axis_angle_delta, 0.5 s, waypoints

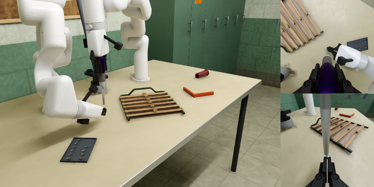R 364 -260 62, -15 89 -44, 99 17 0, 2. L 358 -237 265, 7 2 -100, 42 -91 1, 36. Camera 1127 -812 512, -64 68 -37, 73 68 -2

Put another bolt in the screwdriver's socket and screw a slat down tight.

right position: 0.0 0.0 0.0; rotation: 0.54 0.84 0.08 0.1; gripper: 0.0
left position: 0.1 0.3 -1.3; rotation: -0.03 -0.02 -1.00 0.5; gripper: 0.0
